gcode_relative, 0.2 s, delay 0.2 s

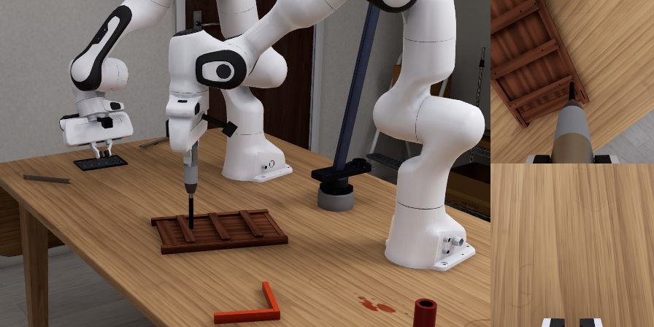R 483 -463 107, 0 49 -87, 100 -6 -3, 11. L 490 45 238, -1 1 -100, 71 71 0, 32. Camera 1359 1529 774, -54 -78 -31, -83 56 2

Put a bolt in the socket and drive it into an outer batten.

T1 G91 G1 X-10.7 Y-42.3 Z-7.5 A-5.8 B0.1 C-0.6 S10.8
T2 G91 G1 X0.0 Y-0.4 Z0.0 A0.0 B0.0 C0.0 S0.4
